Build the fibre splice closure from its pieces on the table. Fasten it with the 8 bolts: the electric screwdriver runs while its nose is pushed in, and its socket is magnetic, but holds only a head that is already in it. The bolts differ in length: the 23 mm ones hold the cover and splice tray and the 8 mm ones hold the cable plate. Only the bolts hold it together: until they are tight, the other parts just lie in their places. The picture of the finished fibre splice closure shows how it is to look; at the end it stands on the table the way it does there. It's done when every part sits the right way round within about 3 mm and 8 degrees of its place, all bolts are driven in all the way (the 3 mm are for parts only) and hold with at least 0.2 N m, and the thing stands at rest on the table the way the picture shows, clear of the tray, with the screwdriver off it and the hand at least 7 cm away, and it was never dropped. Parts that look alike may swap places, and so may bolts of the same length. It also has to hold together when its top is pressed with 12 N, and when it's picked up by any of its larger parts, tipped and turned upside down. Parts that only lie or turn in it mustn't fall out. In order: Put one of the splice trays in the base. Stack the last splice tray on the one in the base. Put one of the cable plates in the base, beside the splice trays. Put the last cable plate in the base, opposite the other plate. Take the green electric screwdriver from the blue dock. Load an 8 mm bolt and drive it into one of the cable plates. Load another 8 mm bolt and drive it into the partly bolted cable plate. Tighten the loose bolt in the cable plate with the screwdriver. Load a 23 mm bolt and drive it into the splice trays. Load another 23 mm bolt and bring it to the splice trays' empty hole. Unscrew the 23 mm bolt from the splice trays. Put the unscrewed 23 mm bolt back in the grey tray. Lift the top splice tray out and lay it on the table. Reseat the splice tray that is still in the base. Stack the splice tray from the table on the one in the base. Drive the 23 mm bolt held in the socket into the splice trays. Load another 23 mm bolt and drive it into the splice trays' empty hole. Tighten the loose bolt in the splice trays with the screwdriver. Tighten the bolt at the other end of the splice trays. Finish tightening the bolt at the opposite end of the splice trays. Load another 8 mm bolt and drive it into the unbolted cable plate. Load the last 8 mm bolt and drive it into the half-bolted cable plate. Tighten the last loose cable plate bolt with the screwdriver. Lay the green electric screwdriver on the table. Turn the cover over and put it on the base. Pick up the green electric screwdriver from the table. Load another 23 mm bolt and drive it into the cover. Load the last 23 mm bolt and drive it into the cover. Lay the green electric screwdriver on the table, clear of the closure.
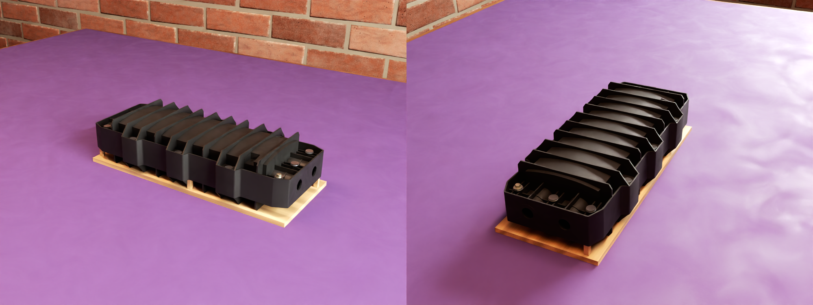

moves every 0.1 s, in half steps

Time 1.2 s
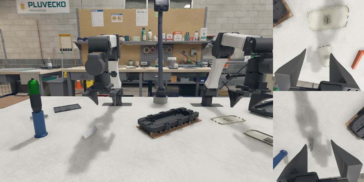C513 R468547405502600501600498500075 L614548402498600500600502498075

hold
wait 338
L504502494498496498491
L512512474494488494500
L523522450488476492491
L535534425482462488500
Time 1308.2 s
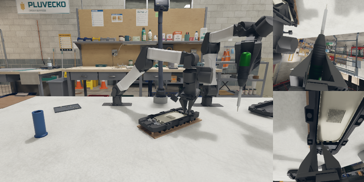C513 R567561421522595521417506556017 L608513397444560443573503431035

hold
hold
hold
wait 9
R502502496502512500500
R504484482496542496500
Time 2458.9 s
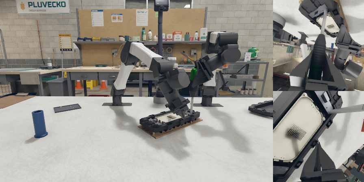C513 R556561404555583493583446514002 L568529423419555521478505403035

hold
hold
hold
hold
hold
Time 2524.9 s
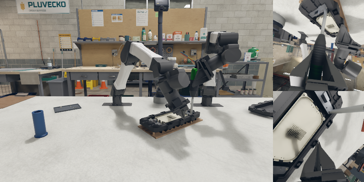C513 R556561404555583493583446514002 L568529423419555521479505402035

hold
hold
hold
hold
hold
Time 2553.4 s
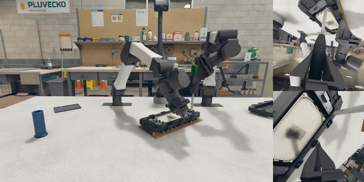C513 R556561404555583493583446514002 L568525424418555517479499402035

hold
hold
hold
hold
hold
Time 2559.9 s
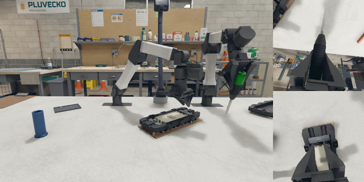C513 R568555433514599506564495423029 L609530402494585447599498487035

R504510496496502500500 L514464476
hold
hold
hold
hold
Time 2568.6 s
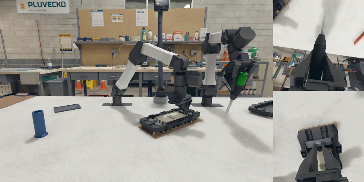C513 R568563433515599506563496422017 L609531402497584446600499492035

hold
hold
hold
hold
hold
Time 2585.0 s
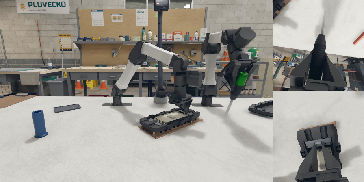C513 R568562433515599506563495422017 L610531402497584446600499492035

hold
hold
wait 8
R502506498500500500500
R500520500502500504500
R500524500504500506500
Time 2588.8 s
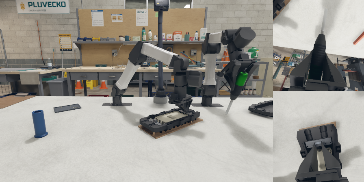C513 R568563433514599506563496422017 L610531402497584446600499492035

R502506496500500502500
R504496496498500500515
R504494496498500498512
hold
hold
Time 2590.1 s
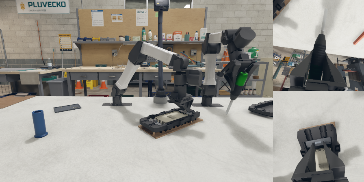C513 R568561432516599505563494422029 L610531402497584446600499492035

hold
hold
hold
hold
hold
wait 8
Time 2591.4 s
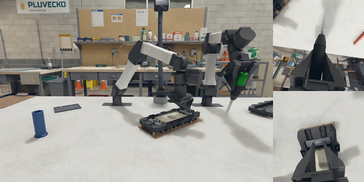C513 R568561432516599505562494422029 L610531402497584446600499492035

hold
hold
hold
hold
hold
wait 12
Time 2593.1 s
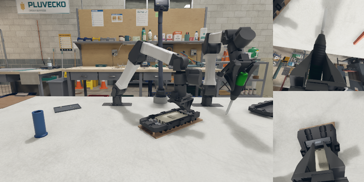C513 R568561432516599505562494422029 L610531402497584446600499492035

hold
hold
hold
hold
hold
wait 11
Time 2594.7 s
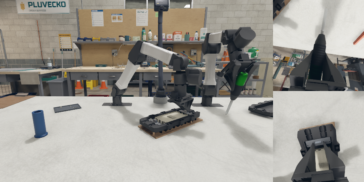C513 R568561432516599505562494422029 L610531402497584446600499492035

hold
hold
hold
hold
hold
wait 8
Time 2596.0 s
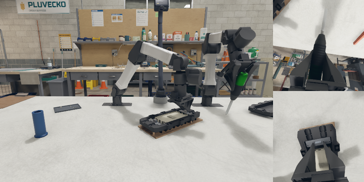C513 R568560432516599505562494422029 L610531402497584446600499492035

hold
hold
hold
hold
hold
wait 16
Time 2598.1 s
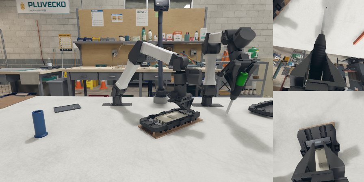C513 R568560432516599505562494422029 L610531402497584446600499492035

hold
hold
hold
hold
hold
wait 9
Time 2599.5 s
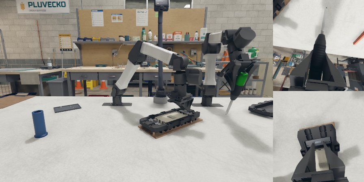C513 R568560432516599505562494422029 L610531402497584446600499492035

hold
R500468498496498494500 L494464478482504502500
R498462500498498494500 L476472486490524502500
R494462504502494496503 L456476493496548504500
R492472510506488500500 L436474505500572506500
R492472506506478498495 L418470517500594510500
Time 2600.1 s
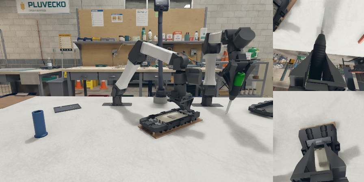C513 R568559433515599506564494423032 L606531403489586450597499476035

R498462494502462488500 L402462522496610516500
R500462474492442476495 L393452528492620520500
R505468446479424462495 L387446532486624526500
R499474424465408451495 L383440536481624532500
R490476410449398445495 L381438542477622538500
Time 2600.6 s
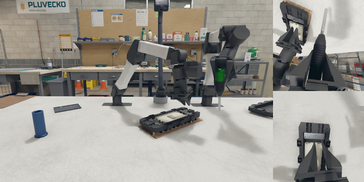C513 R566552426529596504582478447017 L591527410455583469565507424035

R482476398437396443495 L381436550475620544500
R472484395431398445495 L379438556473618552500
R464494403431408455495 L381440556475614558500
R462494411435424461497 L385444554475604566500
R467506423447440469497 L395454546479590566500
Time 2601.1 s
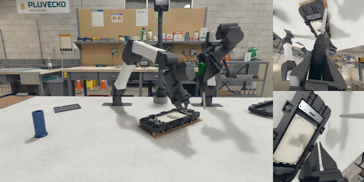C513 R559554409550586495586450499003 L575522419427568500508508401035

R475530444464458479500 L409474538485570562500
R483546464480474490500 L428484527485550552500
R490550482492488496500 L446486515481532542500
R496552496500496500500 L466490509479520530500
R498552502 L478494504482510520500
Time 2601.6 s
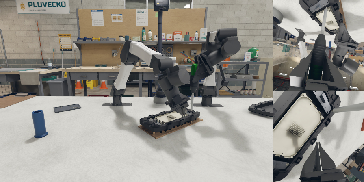C513 R555558403555583492583447514003 L568525423418555516483504401035

R498550502506500502500 L484488500482506516500
R498546500 L486478502484504516500
R498542500 L486472504486504514500
R498540502
R498538504
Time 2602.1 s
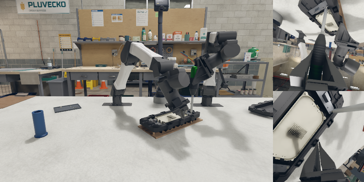C513 R555560403555583492584447513003 L568527423418555516483503401035

hold
R494544504504500504500
R486554506506500510500
R480566510508500516500
R472576513510500520500
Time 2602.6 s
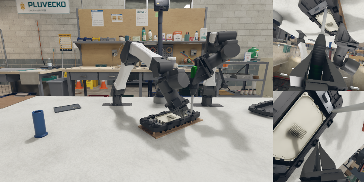C513 R555560404555583493583446513003 L568527423418555516483503401035

R468582515510502522500
R468582515
hold
hold
hold
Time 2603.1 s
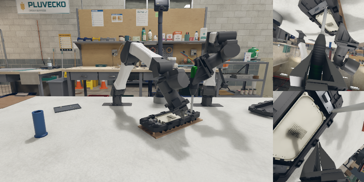C513 R555561404555583493583446513003 L568527423418555516483503402035

hold
hold
hold
hold
hold
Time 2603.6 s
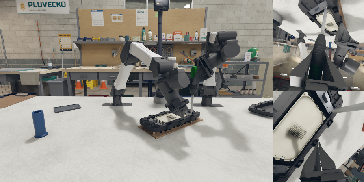C513 R555561404555583493583446513003 L568527423418555516483503402035

hold
hold
hold
hold
hold
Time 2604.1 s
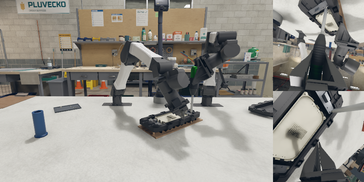C513 R555561404555583493583446513003 L568527423418555516483503402035

hold
hold
hold
hold
hold
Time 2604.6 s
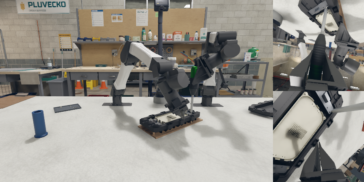C513 R555561404555583493583446513003 L568527423418555516483503402035

hold
hold
hold
hold
hold
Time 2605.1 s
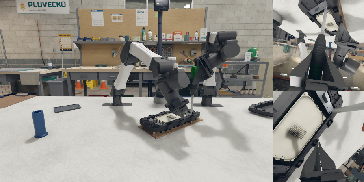C513 R555561404555583493583446513003 L568527423418555516483503402035

hold
hold
hold
hold
hold
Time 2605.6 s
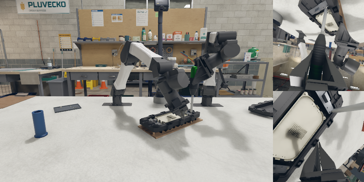C513 R555561404555583493583446513003 L568527423418555516483503402035

hold
hold
hold
hold
hold
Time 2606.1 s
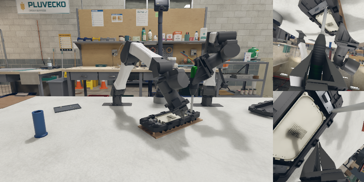C513 R555561404555583493583446513003 L568527423418555516483503402035

hold
hold
hold
hold
hold
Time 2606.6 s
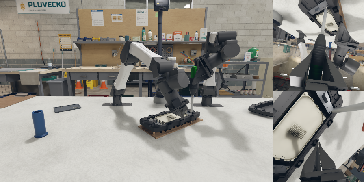C513 R555561404555583493583446513003 L568527423418555516483503402035

hold
hold
hold
hold
hold
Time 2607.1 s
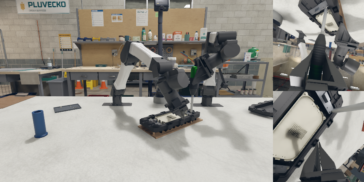C513 R555561404555583493583446513003 L568527423418555516483503402035

hold
hold
hold
hold
hold
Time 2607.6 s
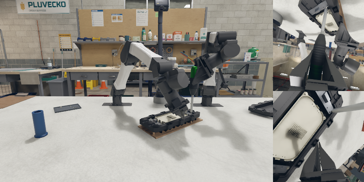C513 R555561404555583493583446513003 L568527423418555516483503402035

hold
hold
hold
hold
hold
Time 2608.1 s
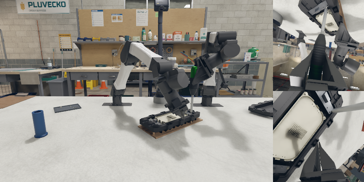C513 R555561404555583493583446513003 L568527423418555516483503402035

hold
hold
hold
hold
hold
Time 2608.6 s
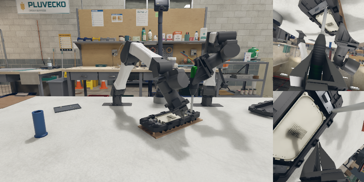C513 R555561404555583493583446513003 L568527423418555516483503402035

hold
hold
hold
hold
hold
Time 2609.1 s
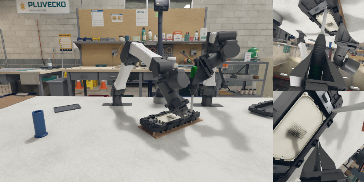C513 R555561404555583493583446513003 L568527423418555516483503402035

hold
hold
hold
hold
hold
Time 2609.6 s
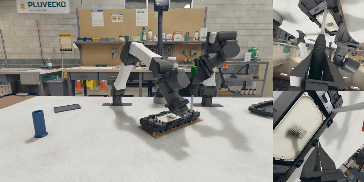C513 R555561404555583493583446513003 L568527423418555516483503402035

hold
hold
hold
hold
L488468500
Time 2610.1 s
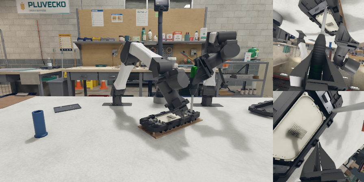C513 R555561404555583493583446513003 L568527423418555516483503402035

L492476496488504510500
L496480494488504506500
L492478494490504508500
L488474496490504512500
hold
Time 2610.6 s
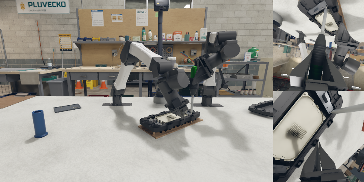C513 R555561404555583493583446513003 L568527423418555516482502402035

hold
hold
hold
hold
hold
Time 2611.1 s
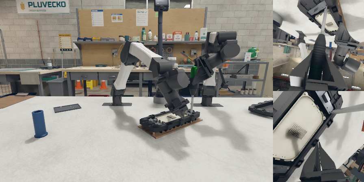C513 R555561404555583493583446513003 L568527423418555516482502402035

hold
hold
hold
hold
hold
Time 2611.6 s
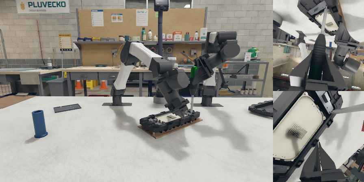C513 R555561404555583493583446513003 L568527423418555516482502402035

hold
hold
hold
hold
hold
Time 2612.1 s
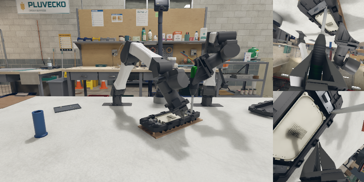C513 R555561404555583493583446513003 L568527423418555516482502402035

hold
hold
hold
hold
hold
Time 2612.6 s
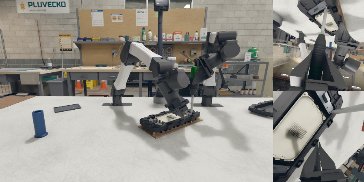C513 R555561404555583493583446513003 L568527423418555516482502402035

hold
hold
hold
hold
hold
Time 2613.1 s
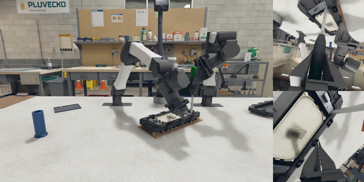C513 R555561404555583493583446513003 L568527423418555516482502402035

hold
hold
hold
hold
hold
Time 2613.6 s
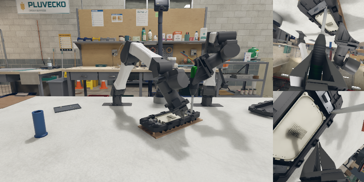C513 R555561404555583493583446513003 L568527423418555516482502402035

hold
hold
hold
hold
hold
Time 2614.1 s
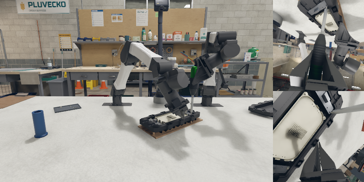C513 R555561404555583493583446513003 L568527423418555516482502402035

hold
hold
hold
hold
hold
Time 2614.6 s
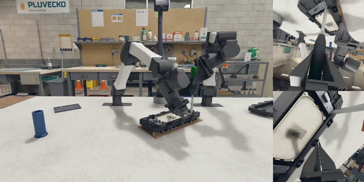C513 R555561404555583493583446513003 L568527423418555516482502402035

hold
hold
hold
hold
hold
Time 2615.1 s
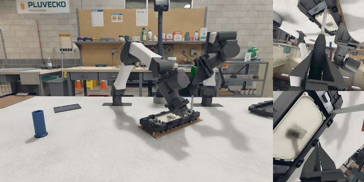C513 R555561404555583493583446513003 L568527423418555516482502402035

hold
hold
hold
hold
hold
